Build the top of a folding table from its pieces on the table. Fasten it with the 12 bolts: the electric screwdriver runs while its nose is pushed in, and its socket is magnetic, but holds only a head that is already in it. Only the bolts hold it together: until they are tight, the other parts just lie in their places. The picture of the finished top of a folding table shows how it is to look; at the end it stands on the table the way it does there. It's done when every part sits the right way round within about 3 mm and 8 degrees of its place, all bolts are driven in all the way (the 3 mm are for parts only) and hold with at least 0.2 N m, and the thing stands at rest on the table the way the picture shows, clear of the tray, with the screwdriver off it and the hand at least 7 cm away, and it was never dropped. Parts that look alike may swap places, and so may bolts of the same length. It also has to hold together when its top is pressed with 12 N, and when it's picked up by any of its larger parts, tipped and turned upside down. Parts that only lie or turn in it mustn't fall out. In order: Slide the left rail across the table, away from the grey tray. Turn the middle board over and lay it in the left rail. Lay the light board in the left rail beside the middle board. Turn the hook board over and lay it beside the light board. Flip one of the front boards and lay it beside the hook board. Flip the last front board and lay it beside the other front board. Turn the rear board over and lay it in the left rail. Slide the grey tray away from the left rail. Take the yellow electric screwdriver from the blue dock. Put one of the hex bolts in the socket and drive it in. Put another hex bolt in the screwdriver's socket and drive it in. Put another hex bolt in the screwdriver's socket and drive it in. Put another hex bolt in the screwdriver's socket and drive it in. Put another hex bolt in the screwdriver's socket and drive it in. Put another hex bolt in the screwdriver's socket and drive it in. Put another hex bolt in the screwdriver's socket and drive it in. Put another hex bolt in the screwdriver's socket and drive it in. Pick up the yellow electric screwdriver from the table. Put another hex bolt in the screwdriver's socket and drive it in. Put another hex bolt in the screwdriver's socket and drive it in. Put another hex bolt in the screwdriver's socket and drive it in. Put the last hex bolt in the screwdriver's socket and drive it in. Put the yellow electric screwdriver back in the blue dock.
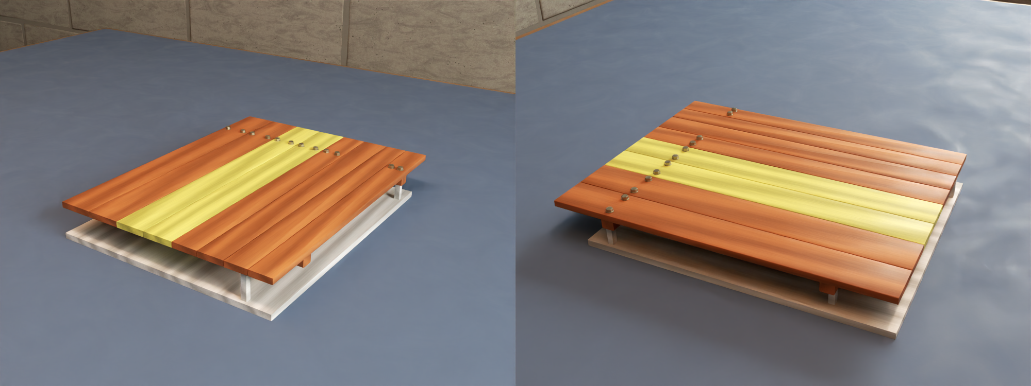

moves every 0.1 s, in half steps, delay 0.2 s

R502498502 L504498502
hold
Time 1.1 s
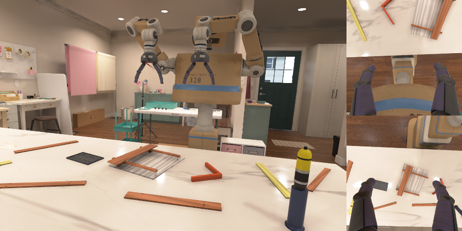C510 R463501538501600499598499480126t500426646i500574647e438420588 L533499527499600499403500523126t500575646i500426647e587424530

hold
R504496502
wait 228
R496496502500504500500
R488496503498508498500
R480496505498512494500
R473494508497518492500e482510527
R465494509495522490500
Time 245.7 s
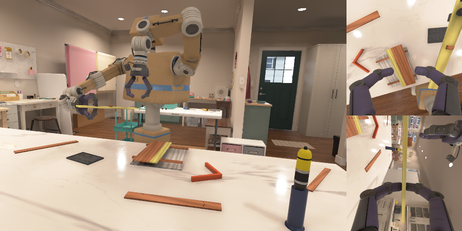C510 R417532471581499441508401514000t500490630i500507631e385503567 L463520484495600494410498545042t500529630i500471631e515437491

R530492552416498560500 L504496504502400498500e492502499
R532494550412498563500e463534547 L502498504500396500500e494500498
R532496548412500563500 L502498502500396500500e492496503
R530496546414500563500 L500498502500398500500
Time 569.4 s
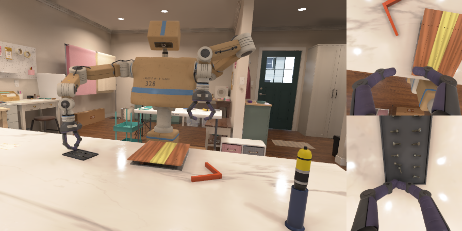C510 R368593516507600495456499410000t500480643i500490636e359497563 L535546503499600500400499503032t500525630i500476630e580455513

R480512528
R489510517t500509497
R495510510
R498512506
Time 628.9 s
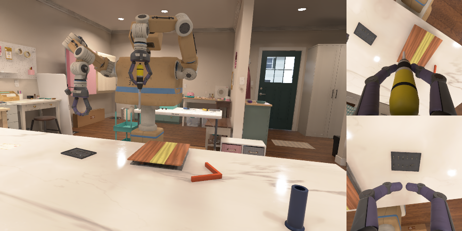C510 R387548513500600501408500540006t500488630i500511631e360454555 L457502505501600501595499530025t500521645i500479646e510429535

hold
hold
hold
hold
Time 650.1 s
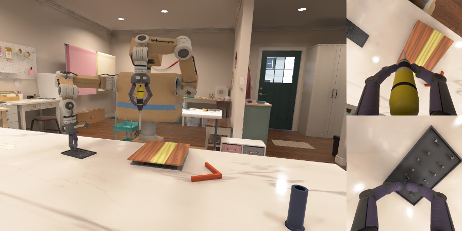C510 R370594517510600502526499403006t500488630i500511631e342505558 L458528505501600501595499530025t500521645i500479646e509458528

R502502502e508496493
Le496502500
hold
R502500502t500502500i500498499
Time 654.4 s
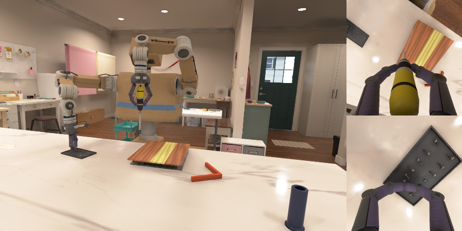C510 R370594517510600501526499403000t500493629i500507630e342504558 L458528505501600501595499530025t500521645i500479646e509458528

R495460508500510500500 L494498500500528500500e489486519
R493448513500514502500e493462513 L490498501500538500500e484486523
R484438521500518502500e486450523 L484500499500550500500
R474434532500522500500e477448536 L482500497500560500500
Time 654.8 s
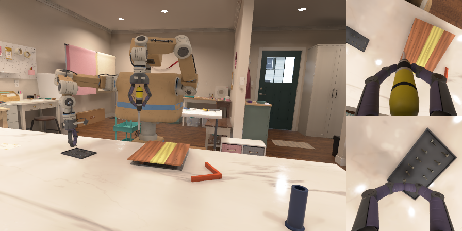C510 R369588518510600501521499402000t500493629i500507630e340502560 L456529505501600501599499515025t500521645i500479646e508457530

R465436543502524500500e470452548 L480502498500564500500
R459442547502526498500e468456557 L480502498498566502500
R454448556502528496500 L480502498498566502500
R452448558499532492500e456482580 L480500496500564500500
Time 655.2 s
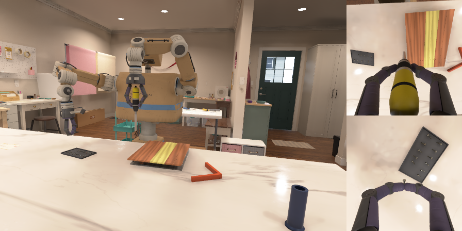C510 R362576525510600499504499400000t500493629i500506630e335491568 L450530504502600501596498471025t500521645i500480646e503455534

R448454562499536486500 L480500498500562500500
R451460564497540482500 L482500497498558500500
R459464563494540478500 L488500497498548500500
R464468561492538477500 L492500499500538502500
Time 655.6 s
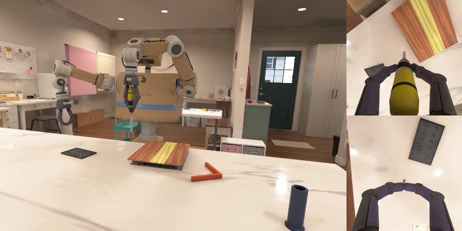C510 R352566538517598494479498402000t500493629i500506630e325487587 L444531505502600500572499431025t500521645i500480646e498455537

R472474552490534477500 L496498500500524502500
R483480543490528477500 L498498500500512500500
R493486537490520479500
R500492530489514481500
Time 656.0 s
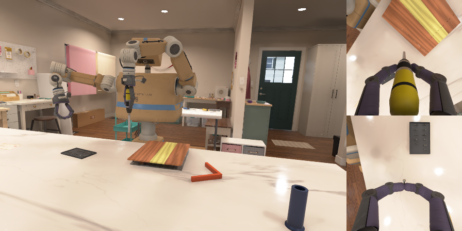C510 R346561549529594483456497410000t500493629i500506630e317496611 L442531505502600500554499416025t500521645i500480646e495456538

R507494519489510483500 L504496502498500502500
R513496515489506483500
R523500508489502483500
R528504502489500483500i500495497
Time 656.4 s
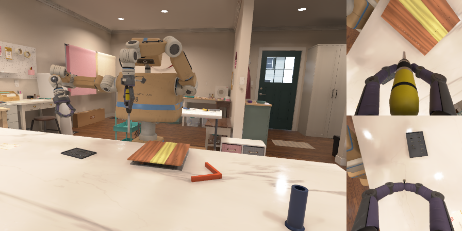C510 R346559555541586470444497417000t500493629i500506630e317506625 L442531505501600499552498414025t500521645i500480646e495456538

R536506495489496483500
R541508491489494483500
R547510486489494483500
R551510482489494483500
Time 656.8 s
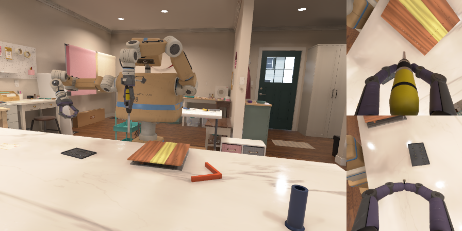C510 R352561554552577464445498417000t500493629i500506630e318511631 L442531505501600499552498414025t500521645i500480646e495456538

R554512478489494483500
R558512474489494485500
R564514469489492485500
R566516467489492483500
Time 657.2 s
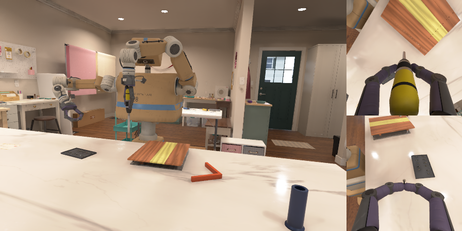C510 R363564550563568461448499414000t500493629i500506630e318512631 L442531505501600499552498415025t500521645i500480646e495456538

R566514467489494483500
R570514465489496483500e494494446
R572514465489496483500
R573514462489498483500e499508430
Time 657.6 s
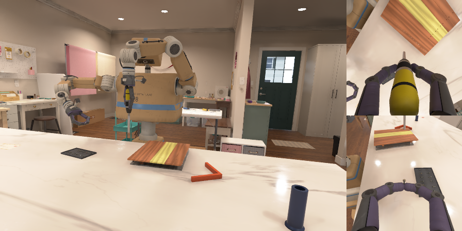C510 R377568542572557460453498412000t500493629i500506630e316509623 L442531505501600499552498415025t500521645i500480646e495456538

R573512462489498485500e503518430 Le494496498
R571514463491498485500
R573514460491500483500
R571516463491502485500
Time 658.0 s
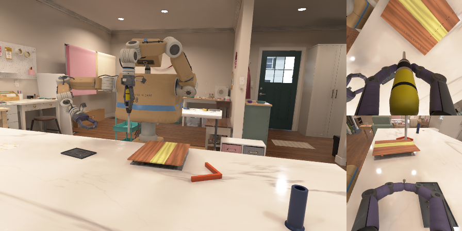C510 R393571534579545459455498411000t500493629i500506630e316510609 L442531504501600499552498415025t500521645i500480646e495456539

R569512463491504485500
R570510465491506485500
R570510467491506487500
R566508467491508489500
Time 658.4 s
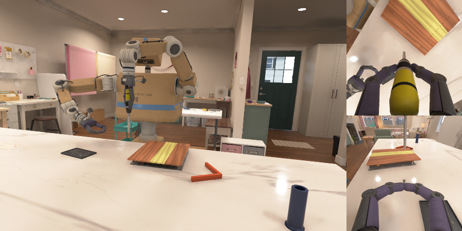C510 R408574525584533456454498411000t500493629i500506630e319517594 L442531505501600499552498414025t500521645i500480646e495456538

R566508469491510489500
R564506469491510489500e539548453
R562506471491510489500
R558504474493512488500
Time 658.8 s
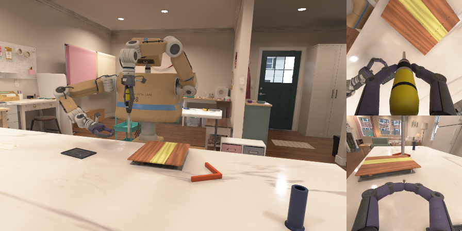C510 R422576518584522450449498414000t500493629i500506630e326527583 L442531505501600499552498415025t500521645i500480646e495456539

R554502478493516490500
R551500482493516492500
R547498484493516492500e541542479
R543498487493518492500
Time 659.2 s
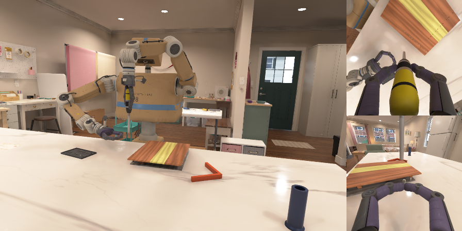C510 R432577513581514443443498418000t500493629i500506630e334537576 L442532505501600499552498414025t500521645i500480646e495456538

R537498489494520494500
R532496494496522496500
R528492498496522496500
R526492502496522496500
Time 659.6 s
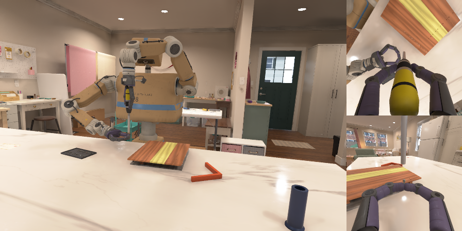C510 R441578509574507433433497426000t500493629i500506630e342547573 L442531505501600499552498415025t500521645i500480646e495456539

R520490504496522496500
R517488507498522498500
R513488507498520500500
R510488503498518500500e536526501
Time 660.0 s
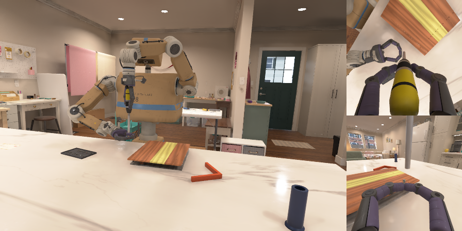C510 R446576508562504422422498438000t500493629i500506630e350556574 L442531505501600499552498415025t500521645i500480646e495456539

R510488497500512500500
R510490495500508500500
R508492493
R506494496 L502496504
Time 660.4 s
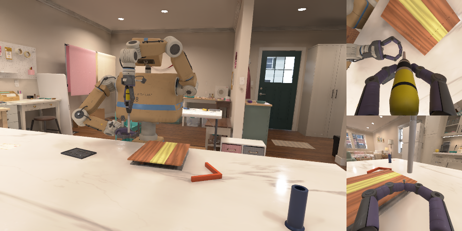C510 R448574508552503415415497448000t500493629i500506630e357561575 L442532505501600499552498415025t500521645i500480646e495456539

R504494496
R504496498
hold
hold
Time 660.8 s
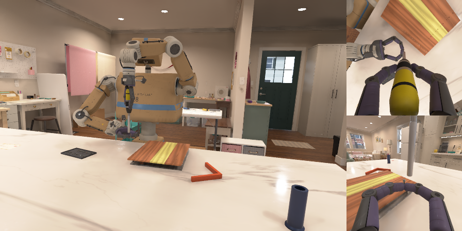C510 R449573507551503414414497449000t500493629i500506630e359562574 L442531505501600499552498414025t500521645i500480646e495456539

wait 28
R500496502
R496494500
R494492496
R494490494
R494490496
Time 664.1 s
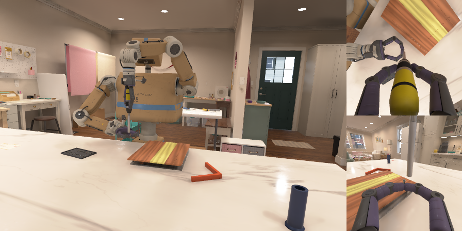C510 R449573507551503414414497449000t500493629i500506630e358561574 L442531505501600499552498415025t500521645i500480646e495456539

R496492498
R498492500
hold
hold
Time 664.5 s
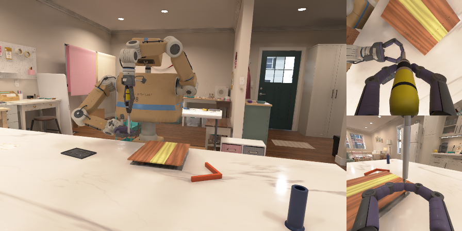C510 R447572505551503414414497449000t500493629i500506630e357560574 L442531505501600499552498415025t500521645i500480646e495456539

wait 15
Rt500502500
hold
hold
hold
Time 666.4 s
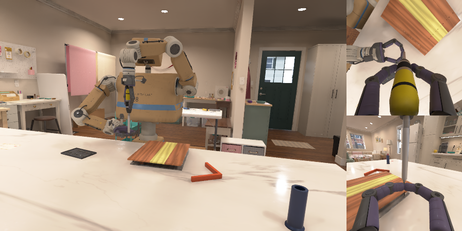C510 R447571505551503414414497449000t500493629i500506630e357560574 L442531505501600499552498415025t500521645i500480646e495456539

hold
hold
L502498502
L502500504
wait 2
L502496502500494500500
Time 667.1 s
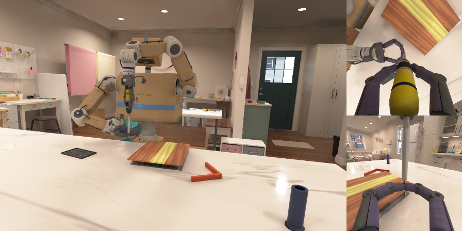C510 R447571505551503414414497449000t500493629i500506630e357560574 L442532505501600499552498414025t500521645i500480646e495456538

L502496502500490500500
L502496504500488500500
L502496504500488500500
L502496502500488500500
